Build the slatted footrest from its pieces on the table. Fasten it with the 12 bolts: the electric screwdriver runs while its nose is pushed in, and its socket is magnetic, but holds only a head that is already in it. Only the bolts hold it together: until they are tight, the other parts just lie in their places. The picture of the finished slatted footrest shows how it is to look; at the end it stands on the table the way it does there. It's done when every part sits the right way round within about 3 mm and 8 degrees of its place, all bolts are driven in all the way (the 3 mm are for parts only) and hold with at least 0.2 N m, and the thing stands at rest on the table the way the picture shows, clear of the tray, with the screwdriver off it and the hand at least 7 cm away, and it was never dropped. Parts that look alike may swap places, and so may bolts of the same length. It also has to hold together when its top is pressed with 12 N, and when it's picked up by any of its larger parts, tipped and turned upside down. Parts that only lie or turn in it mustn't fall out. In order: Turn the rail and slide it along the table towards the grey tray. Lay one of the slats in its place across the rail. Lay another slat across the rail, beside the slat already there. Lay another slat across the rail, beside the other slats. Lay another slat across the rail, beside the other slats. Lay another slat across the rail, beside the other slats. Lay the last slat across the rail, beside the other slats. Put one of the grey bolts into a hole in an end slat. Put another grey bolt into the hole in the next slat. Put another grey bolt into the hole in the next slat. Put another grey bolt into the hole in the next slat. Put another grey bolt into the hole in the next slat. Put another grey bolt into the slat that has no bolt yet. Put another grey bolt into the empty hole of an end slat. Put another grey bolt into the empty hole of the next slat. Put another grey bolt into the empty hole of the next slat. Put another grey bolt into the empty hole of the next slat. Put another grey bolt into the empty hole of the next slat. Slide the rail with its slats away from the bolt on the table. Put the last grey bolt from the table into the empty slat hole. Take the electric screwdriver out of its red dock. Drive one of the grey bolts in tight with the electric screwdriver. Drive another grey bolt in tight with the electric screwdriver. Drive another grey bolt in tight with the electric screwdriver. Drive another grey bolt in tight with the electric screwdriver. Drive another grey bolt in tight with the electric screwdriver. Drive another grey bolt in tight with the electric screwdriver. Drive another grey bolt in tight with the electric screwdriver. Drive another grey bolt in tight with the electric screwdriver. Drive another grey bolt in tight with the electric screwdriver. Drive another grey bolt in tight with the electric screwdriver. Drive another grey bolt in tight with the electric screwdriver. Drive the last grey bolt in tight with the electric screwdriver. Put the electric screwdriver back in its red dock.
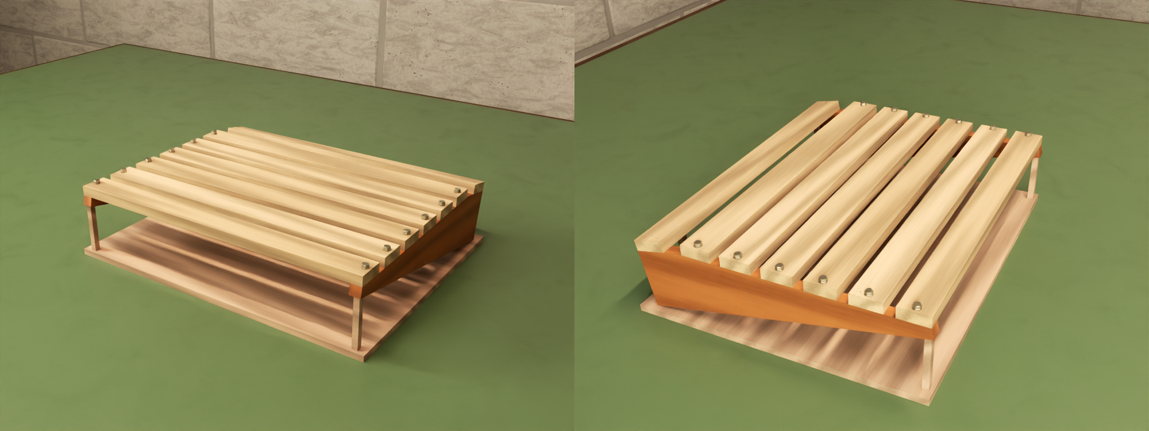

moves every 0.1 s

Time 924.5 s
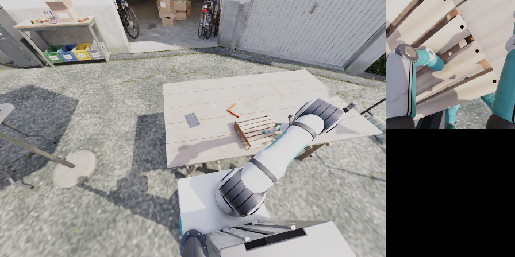C555 R661709378494597522525523406041t500471634i613464629m517523632r483523632l387463629e603584316 E489555

Rr500501501
hold
Rt500497502
hold
hold
hold
hold
hold
Rt500497502
Rr500501499
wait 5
Rr499500500
Rt500498503
Rr499499501
hold
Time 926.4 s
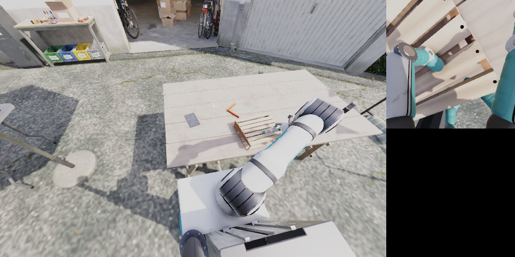C555 R661709378494597522525523406042t500471633i613464629m517523632r482524633l387463629e603584316 E489555

Rt500498503
Rr501499500
hold
R498502500500500500500t500498503
R498502501503500501500
R498502502503500501500
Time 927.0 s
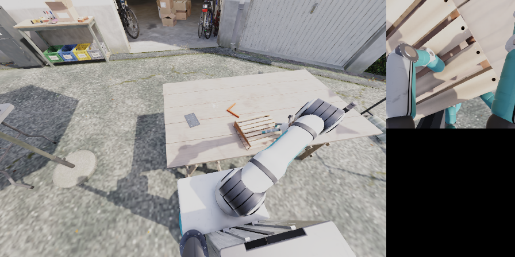C555 R661709379493597525524526406041t500472632i613464629m517523632r483523633l387463629e603584315 E489555

R497501502498500500500
R497501503494500498500
R497501503493500498500r500500499
R497501501494500498500t500496503
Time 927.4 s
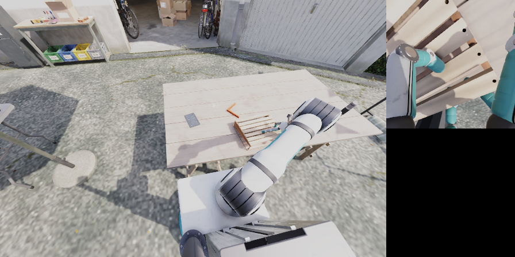C555 R661709380495598518525519405041t500473632i613464629m517523632r483524633l387463629e602585317 E489555

R498501501496500499500t500495504
R498502500500500500500
R498503498506500502500t500494504
R499502496508500503500t500496502
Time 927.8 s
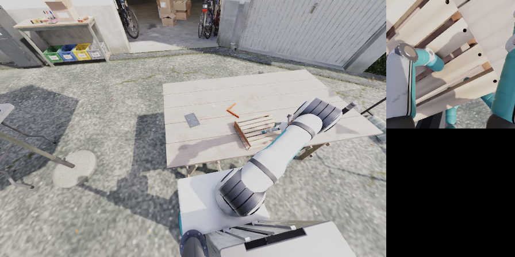C555 R661709379494597522525523406043t500470634i613464629m517523632r483524632l387463629e602584316 E489555

R499501496502500501500
R499500498495500499500t500499501
R498500499493500498500r501499500
R499500499494500498500t500501500
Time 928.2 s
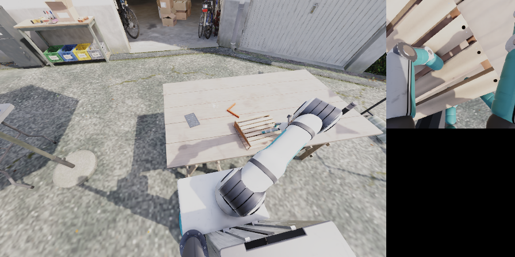C555 R661709378495598518525519405043t500469634i613464629m517523632r483523632l387463629e602584316 E489555

R499500500
R499500500500500500500t500501500
R499501499507500502500t500501500
R499501499509500503500t500501499r499500500
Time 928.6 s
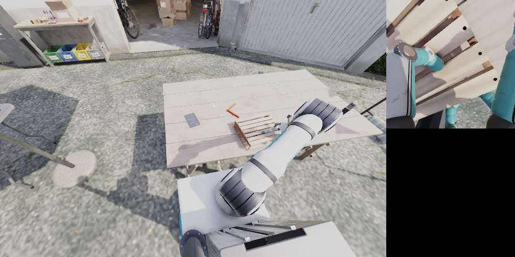C555 R661710378494597522524523406042t500470633i613464629m517523632r484523633l387463629e602584316 E489555

R499499501503500501500
R498498503495500498500
R498498503493500497500
R499498501494500498500
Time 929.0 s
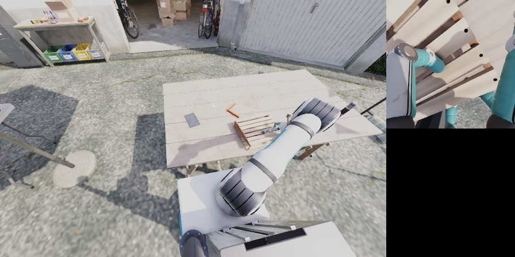C555 R661710379495598518525518405041t500472631i613464629m517523632r483524633l387463629e602585317 E489555

hold
R500499499501500500500t500498502
R500500498507501502500
R500500497509500503500
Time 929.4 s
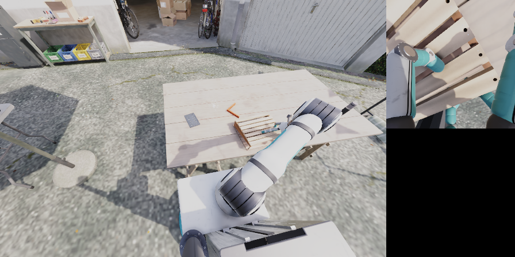C555 R661710379495598520525521405042t500472632i613464629m517523632r482524633l387463629e602585316 E489555

R500499497502500501500t500498502r501499499
R500499497495500498500
R499499498493500498500t500500501
R499499499494500498500
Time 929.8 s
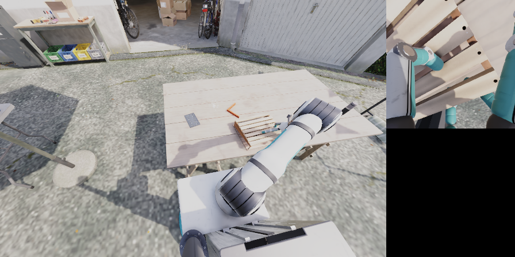C555 R661709378495598519525519405043t500470633i613464629m517523632r483524632l387463629e602584316 E489555

Rt500501500
Rt500501500
Rt500501500r500499500
hold
hold
Rt500501500
hold
Rr500499500
Rt500502500
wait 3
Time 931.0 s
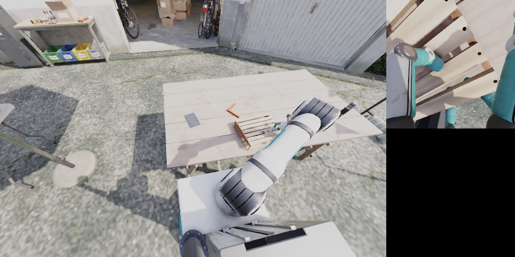C555 R661709379496599516525516405042t500471633i613464629m517523632r483523633l387463629e601585317 E489555

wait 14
Rt500502499
hold
hold
hold
Rt500502500
hold
Rr500500499
hold
hold
hold
hold
Rr500499500
hold
R500500498501501501500r500499501
R500500497503501501500
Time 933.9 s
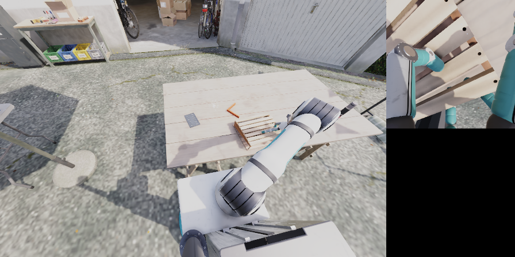C555 R661709379495598517524518405042t500471633i613464629m517523632r483524633l387463629e602585317 E489555

R500500497504500501500
R499500497505500502500
R499501498506500502500
R499501498506500501500
